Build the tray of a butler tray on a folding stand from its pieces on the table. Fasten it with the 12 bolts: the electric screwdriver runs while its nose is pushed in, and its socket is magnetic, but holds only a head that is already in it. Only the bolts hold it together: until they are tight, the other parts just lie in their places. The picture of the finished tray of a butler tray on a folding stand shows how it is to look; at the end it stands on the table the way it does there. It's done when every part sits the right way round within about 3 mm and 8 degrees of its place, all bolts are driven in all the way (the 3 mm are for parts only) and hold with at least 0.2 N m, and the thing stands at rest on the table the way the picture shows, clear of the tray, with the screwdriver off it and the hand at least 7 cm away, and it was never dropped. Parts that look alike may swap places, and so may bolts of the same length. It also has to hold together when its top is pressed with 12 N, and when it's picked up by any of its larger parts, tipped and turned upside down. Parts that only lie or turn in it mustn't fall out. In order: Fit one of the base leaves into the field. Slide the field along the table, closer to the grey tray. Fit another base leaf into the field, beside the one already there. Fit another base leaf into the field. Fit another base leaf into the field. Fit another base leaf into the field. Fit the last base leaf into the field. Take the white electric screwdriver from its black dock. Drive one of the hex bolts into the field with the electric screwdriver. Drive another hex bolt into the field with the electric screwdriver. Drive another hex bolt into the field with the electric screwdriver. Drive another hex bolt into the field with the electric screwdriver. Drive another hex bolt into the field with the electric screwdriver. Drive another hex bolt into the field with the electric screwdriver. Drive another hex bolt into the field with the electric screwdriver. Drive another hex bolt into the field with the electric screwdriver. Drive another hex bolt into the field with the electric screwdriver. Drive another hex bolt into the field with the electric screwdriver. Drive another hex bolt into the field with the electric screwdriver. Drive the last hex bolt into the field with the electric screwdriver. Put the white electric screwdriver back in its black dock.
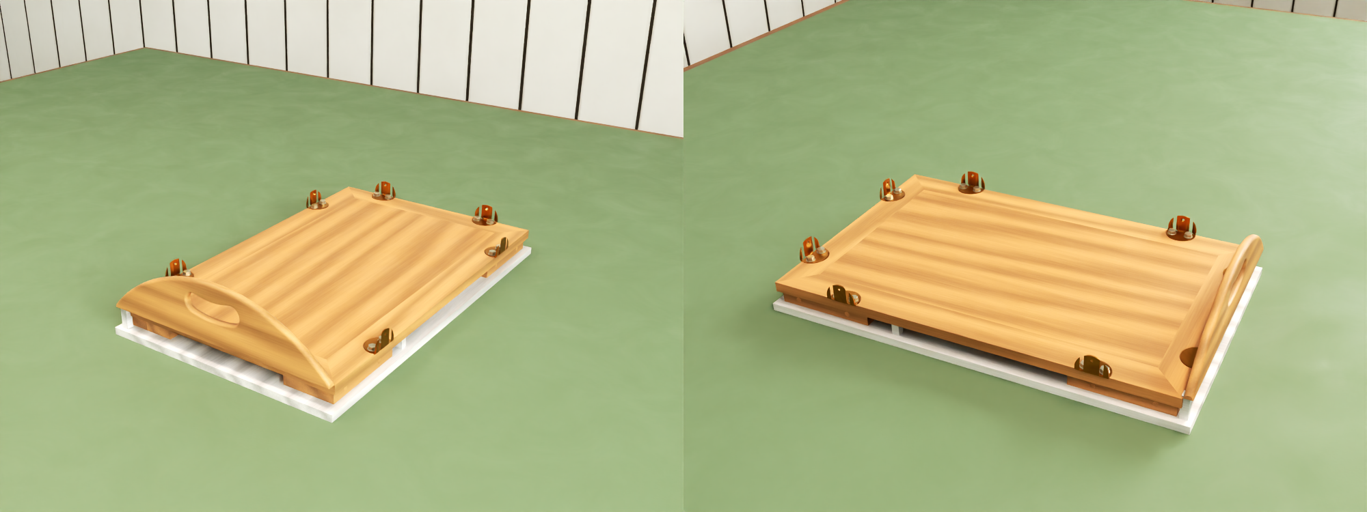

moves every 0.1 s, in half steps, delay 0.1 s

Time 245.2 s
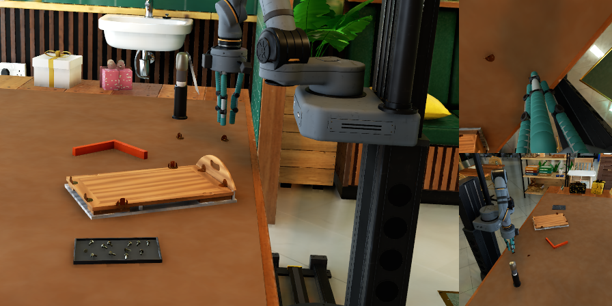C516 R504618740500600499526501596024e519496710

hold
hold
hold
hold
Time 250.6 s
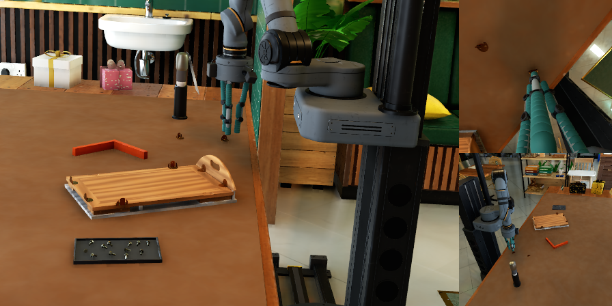C516 R507624732500600500528500596024e520497708

R503514494
R499510501
R497506506
R494504508
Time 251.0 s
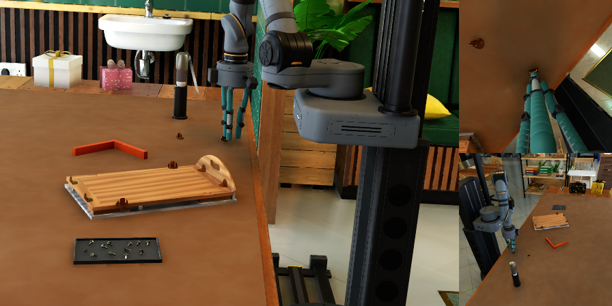C516 R508626731500600500528500596024e519499709

R491504511
R491504511
R490504510e497508503
R488502508
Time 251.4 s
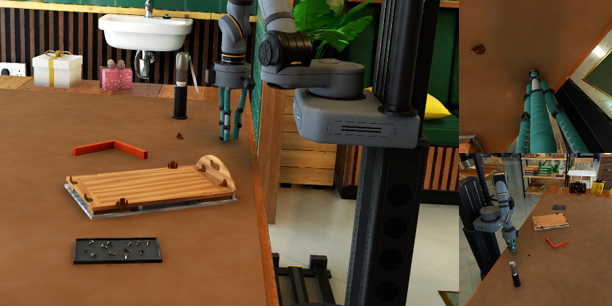C516 R506627733500600500528500596024e518500711

R490502507
R491502508
R496502507
R497500506
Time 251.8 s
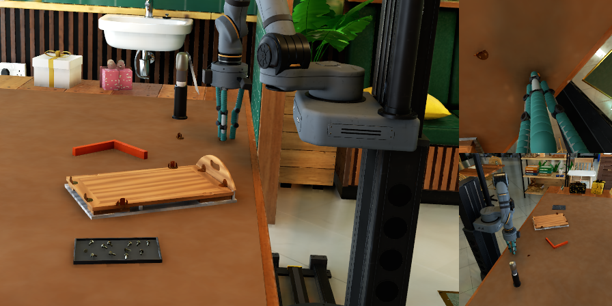C516 R504628735500600500528500596024e517501712

hold
hold
R500502500
hold
R500500500
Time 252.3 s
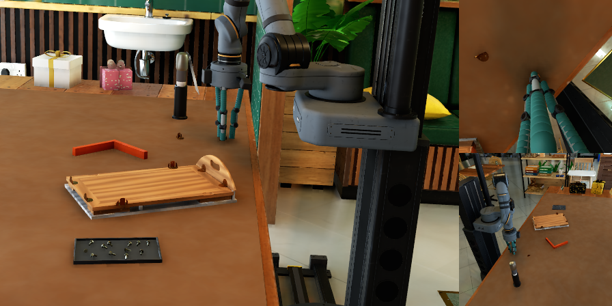C516 R504628735500600500528500596024e517501712

hold
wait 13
R500500500500502500518
hold
R500500500500500500500
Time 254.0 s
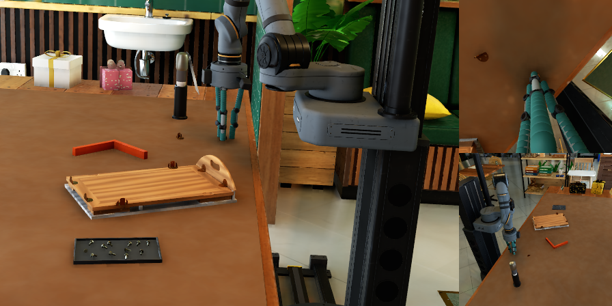C516 R504628735500600500529500596026e517501712

hold
hold
hold
hold
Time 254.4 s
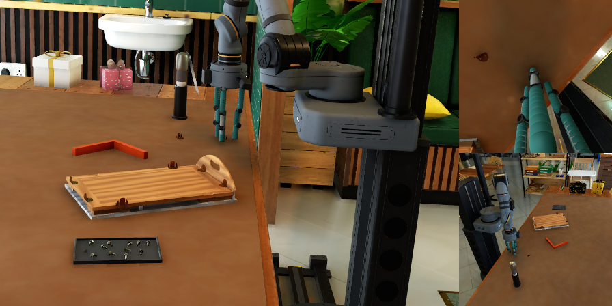C516 R504628735500600500528500596042e517501712

R500496500
R499488501
R496478507
R491470514
R488466519
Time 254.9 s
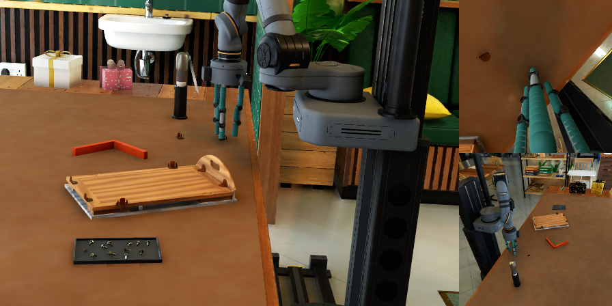C516 R503625736500600500528500596042e517500711

R488466522
R488472522
R490480515
R494490508
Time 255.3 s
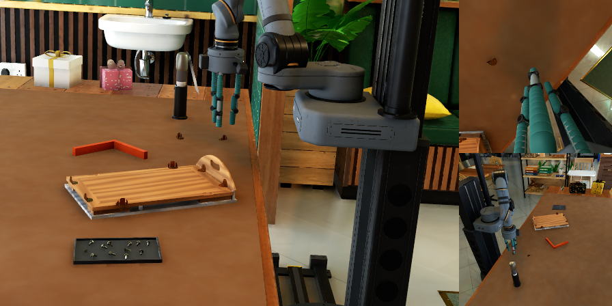C516 R501618740500600500528500596042e518498709

hold
R500500500
hold
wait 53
R497502500500498500482
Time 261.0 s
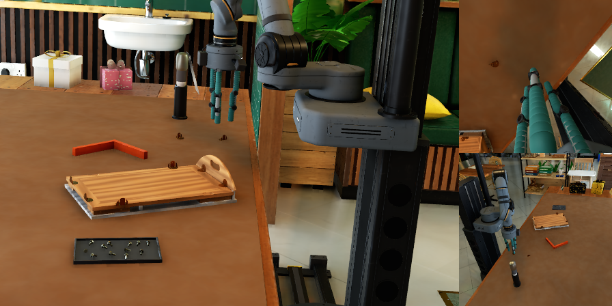C516 R500617742500600500528500596042e519497709

R497504500
R499504499500498500500
R500504500500498500500
R500504500500498500500
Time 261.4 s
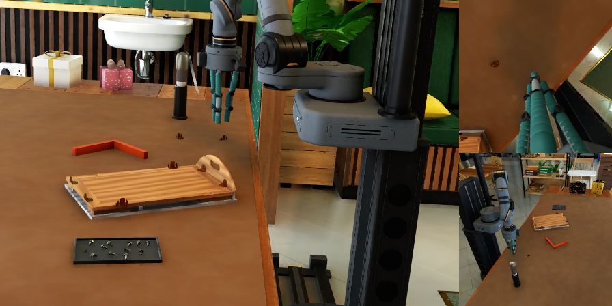C516 R500617741500600500527500596024e518498709

R500502500500498500500
R500500500
hold
hold
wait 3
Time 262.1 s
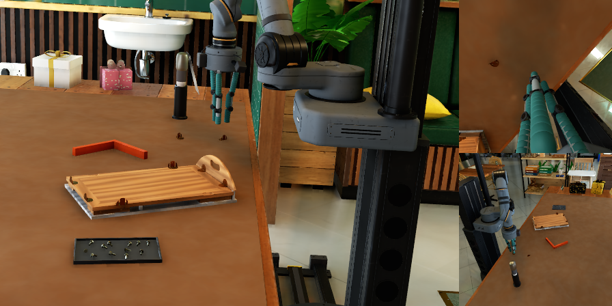C516 R500618741500600500526500597024e518498710

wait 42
R503504497
R506510492
R509520483
R512526478500502500500
R515530478
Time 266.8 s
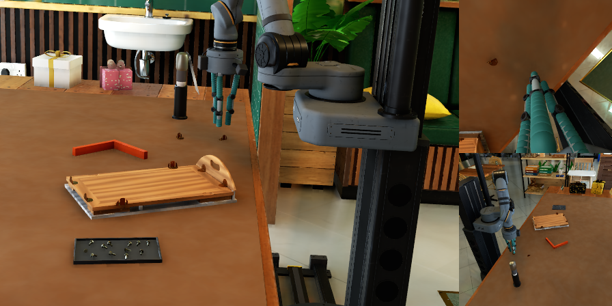C516 R501620740500600500526500597024e518498710

R513530482
R507526490
R504520496
R501514499
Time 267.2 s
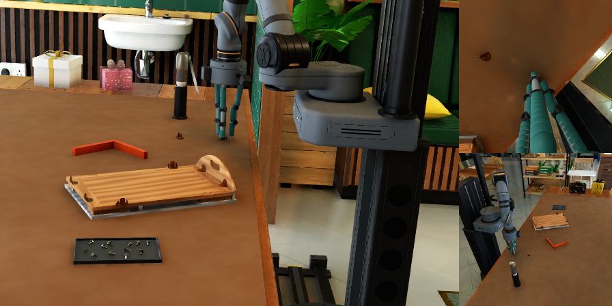C516 R503626736500600500527500596024e517500712

hold
R500502500
R500502500500500500482
hold
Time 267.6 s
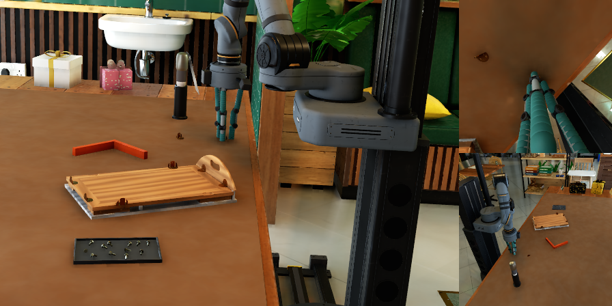C516 R504628736500600500527500596024e516501713

hold
hold
hold
hold
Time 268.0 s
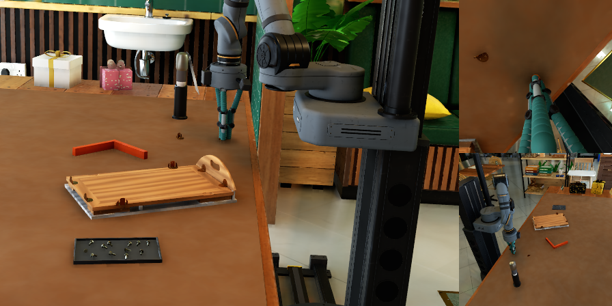C516 R504628736500600500527500596006e516502713

hold
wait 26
R500498500
R500492500
R500482497
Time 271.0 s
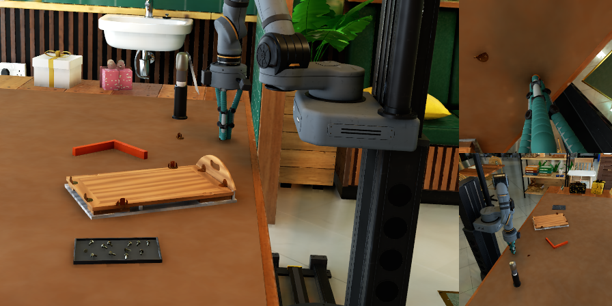C516 R504628736500600500527500596005e516501713

R502470490500502500500
R502460476e523482448
R500452456500502500500
R496448440500504500500
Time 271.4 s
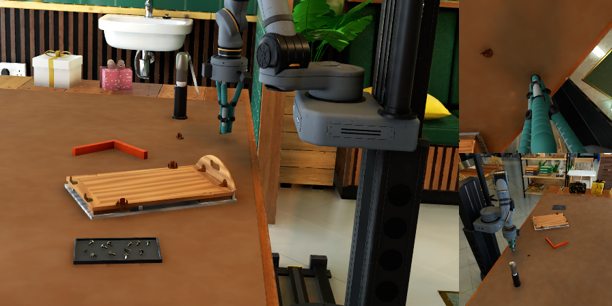C516 R504622733500600500528500596005e519498706

R492448428500506500500
R491452418499506499500
R491462406499506499500
R494474401497506500500
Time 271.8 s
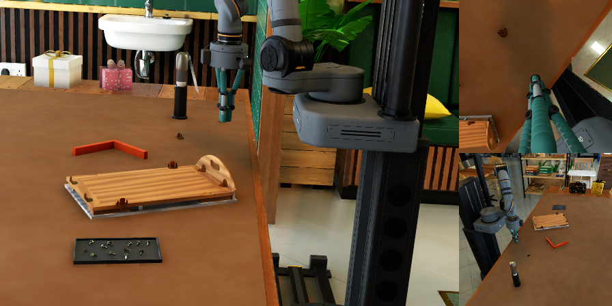C516 R502611718500600501531499595005e527493687

R493486397497506500500e537500429
R492494395499508499500
R495492392500508500500
R493490397499506501500
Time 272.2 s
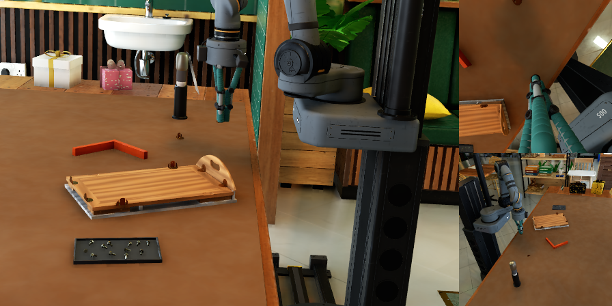C516 R501607696501600501536499593005e535492672

R493492397497506500500
R493496394497506500500
R493498394499506501500
R495500395499508501500
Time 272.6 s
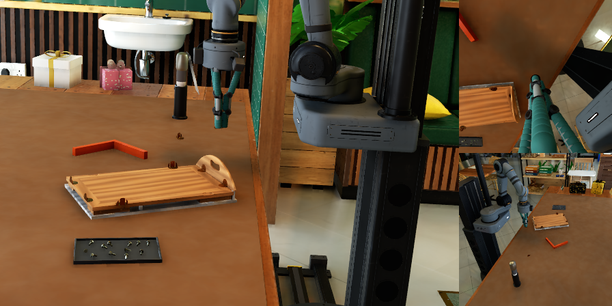C516 R500605674501600501541499591005e541492663

R496502397497508500500e507506461
R495504398497506500500
R492508398497506503500
R486510398497506503500
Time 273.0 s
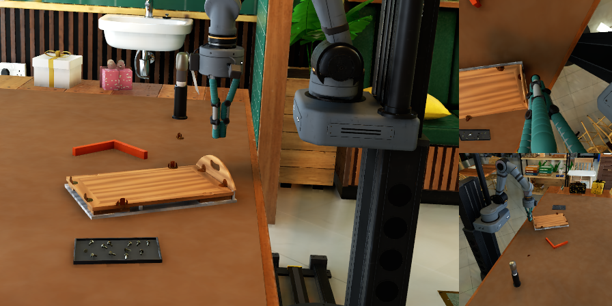C516 R499606651501600501546499589005e542493654

R486510395499508501500
R490508391499508501500
R492510395499506501500
R493510402496506501500
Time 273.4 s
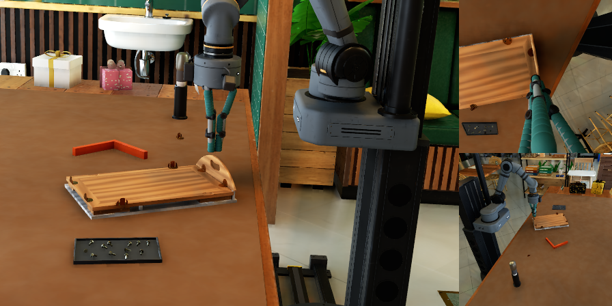C516 R497608629501600501551498586005e539497644

R494510412496506501500
R497510426
R497510448499502501500
R498510466499502501500
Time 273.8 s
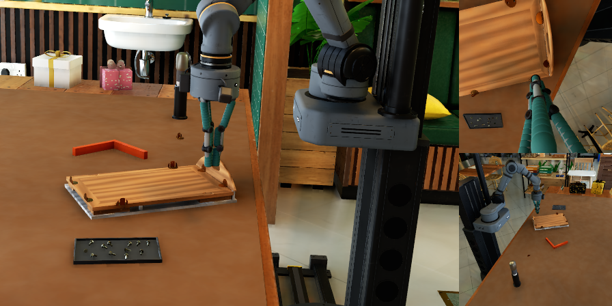C516 R496610610501600501554499584005e536501634

hold
hold
R499498501497500500500
R500500500
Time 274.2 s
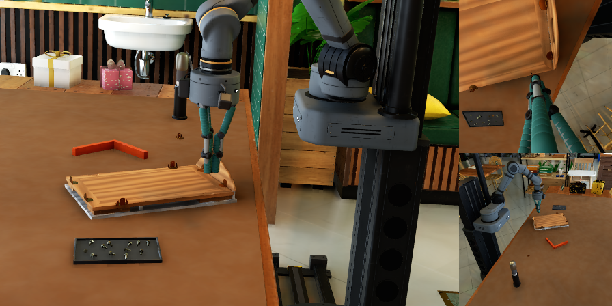C516 R496611605500600501555499584005e535503632

hold
hold
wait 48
R500504497
R502510493
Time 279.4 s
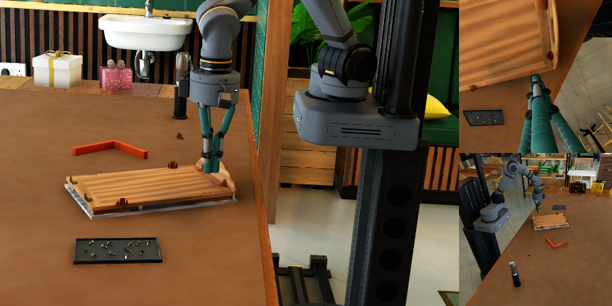C516 R496611605500600500555500584005e535503632

R503522489
R505532487
R506536486
R506534489
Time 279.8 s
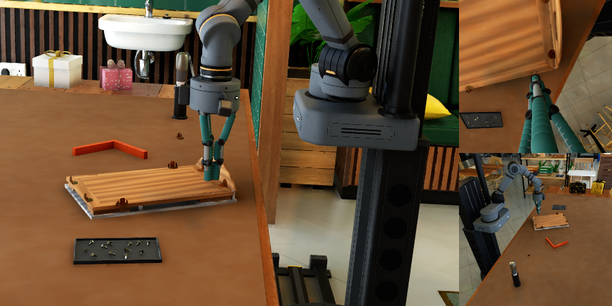C516 R496616603500600500555500584005e534505630

R504528493
R503520497
R500512500
R500506500
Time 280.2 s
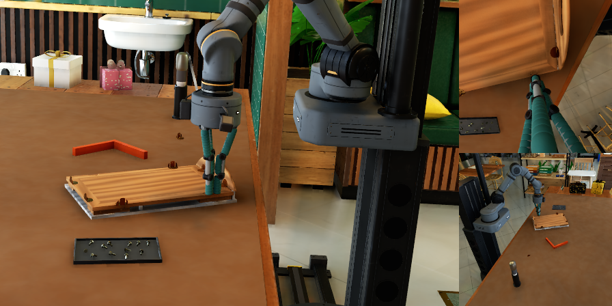C516 R497622602500600500555500584005e532508627

R500502500
hold
R500500503
R497500506
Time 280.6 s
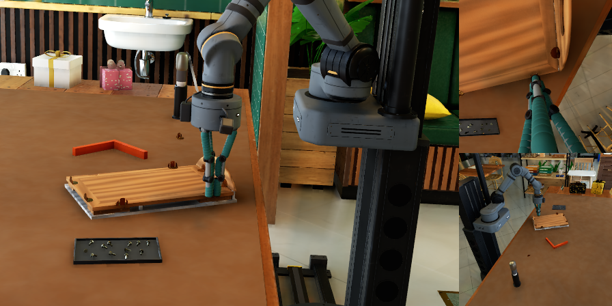C516 R497623602500600500555500584005e532508627

R496500507
R496500507
R497500506
R500502506
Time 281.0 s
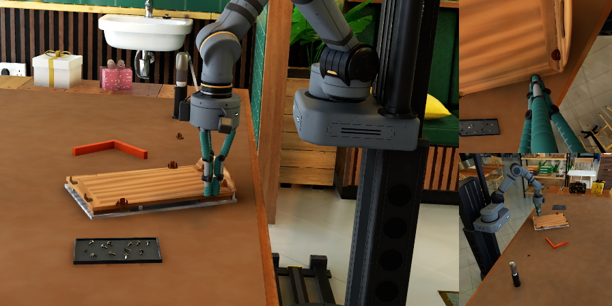C516 R497623603500600500555500584005e531508628

hold
hold
R500502503
R496502501
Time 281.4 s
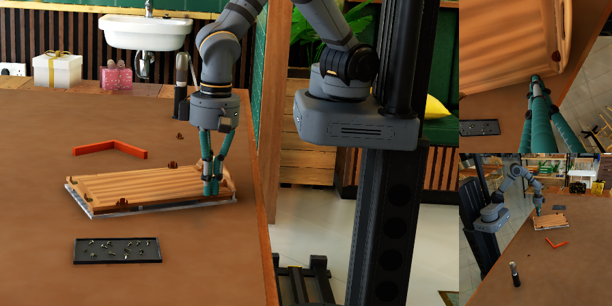C516 R496623603500600500555500584005e531508628

R496504501
R496504501
R497504503501500501500
R496504504
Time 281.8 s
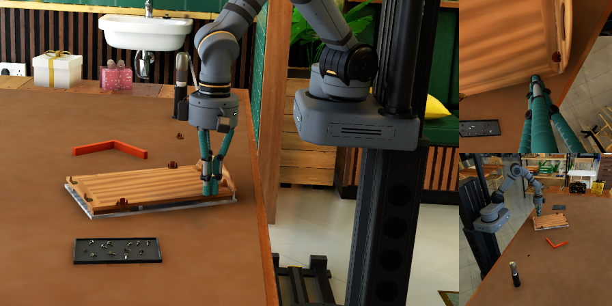C516 R496623604501600500555500583005e531508628

hold
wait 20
R497504503
R497502503500500500506
hold
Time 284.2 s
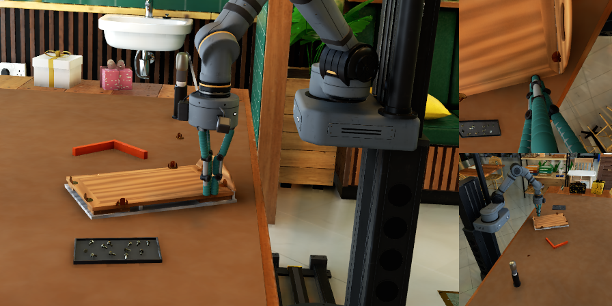C516 R496623604500600500555500583005e531508628

hold
R500500500
hold
R500494500
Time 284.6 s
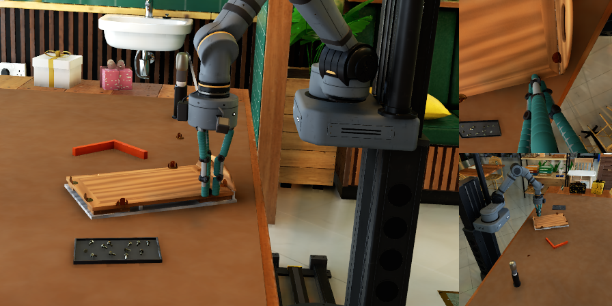C516 R496623604500600500555500583012e530508628

R500488500500500500512
R498480504
R498472510
R497466517
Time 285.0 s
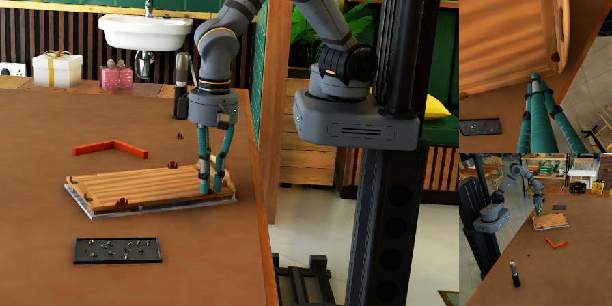C516 R496621604500600500555500583022e531507629

R495464521
R495470521
R494480517
R495490510
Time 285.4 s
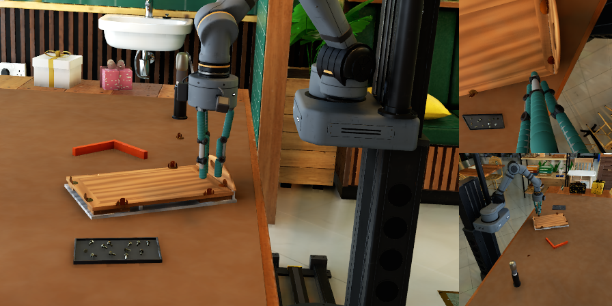C516 R495613608500600500555500583024e534503633

R497496503
hold
hold
hold
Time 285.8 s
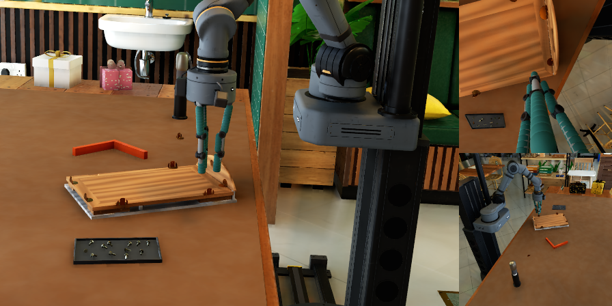C516 R494612610500600500555500583024e534502634

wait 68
R500492500
R500478500e504480499
R500462500e501462499
R501458501e499454499
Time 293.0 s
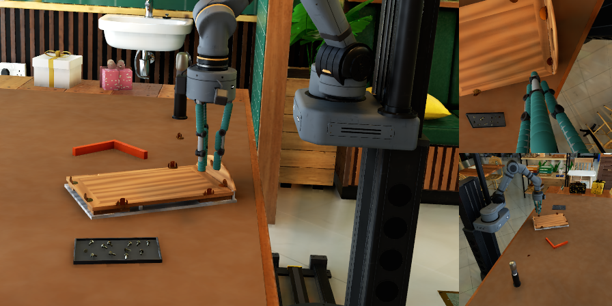C516 R494610609500600500555500583024e535501634

R501466501e499462499
R500480500
hold
hold
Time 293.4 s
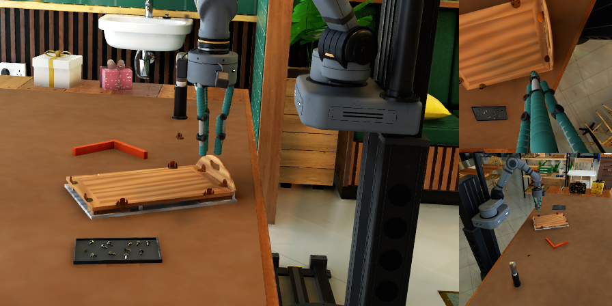C516 R494602610500600500555500583024e534493634

hold
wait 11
R500500503
R500502514500502500500
R495504530500504500500
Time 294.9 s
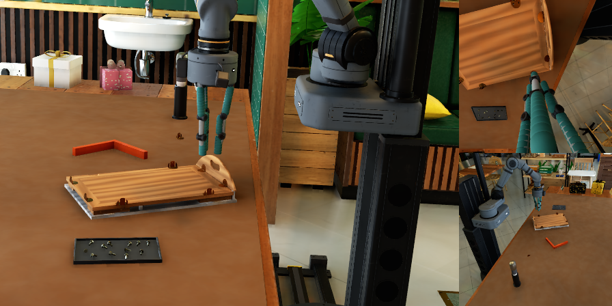C516 R494602610500600500555500583024e534493634

R487506551500506500500
R482508572500508500500
R482508586500512500500
R483506593501512501500
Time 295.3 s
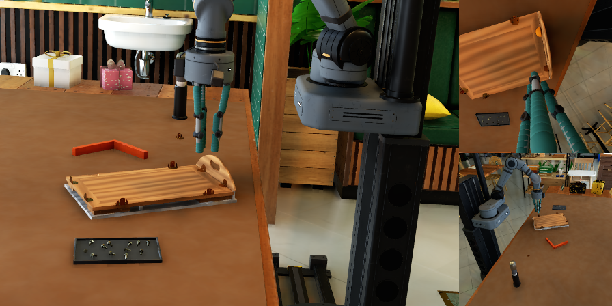C516 R492604620500600500559500581024e533492639

R484506600501512501500
R484506603501512499500
R483502604501512499500
R484500603501514499500
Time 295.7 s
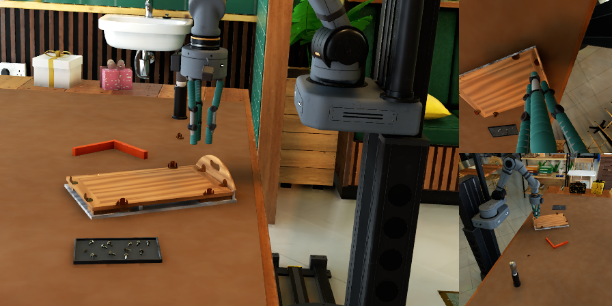C516 R489605641500600499566500575024e530489650

R487500600503514500500
R487500597503512500500
R484500597503512500500
R481502600500512500500
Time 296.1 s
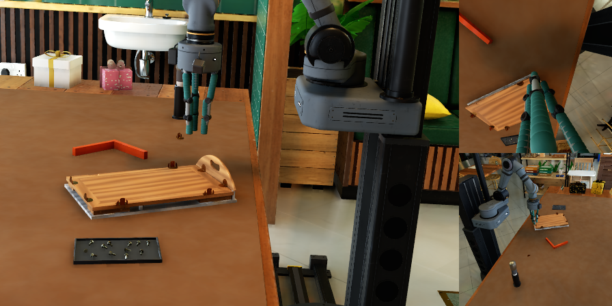C516 R485605663500600500573500568024e526488660

R481506603500512500500
R481508606503512500500
R481508603503514500500
R482508597501514499500
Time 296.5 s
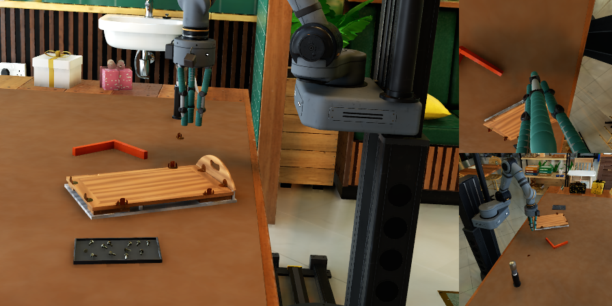C516 R481606686500600500579500561024e519489672

R482506597500512500500
R482506597501512501500
R483514599501512501500e474524557
R483522599501512501500
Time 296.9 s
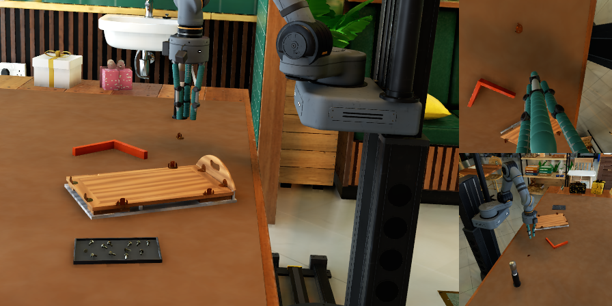C516 R477608707500600499585500553024e512492685

R483530596503512500500
R479534591503512500500
R481532576501510501500
R488526558501508501500
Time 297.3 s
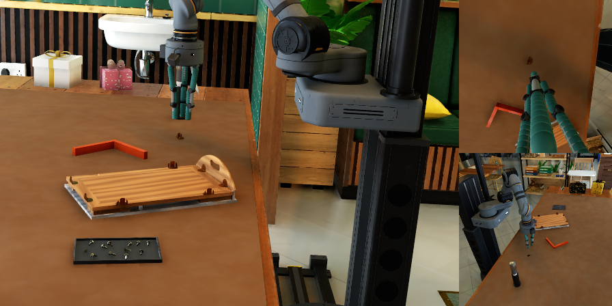C516 R473614728501600500589499546024e505499700

R492518538
R494512522501502501500
R495506510501502501500
hold
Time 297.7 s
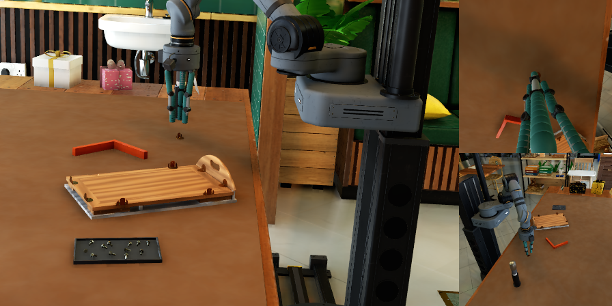C516 R471618737501600500591500542024e502503708

hold
hold
hold
hold
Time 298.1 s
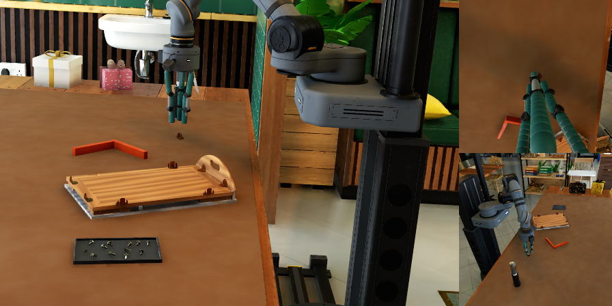C516 R471618737500600500591500542024e502503708

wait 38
R501504499
R502510496500502500500
R502520493
R503528492500504500500
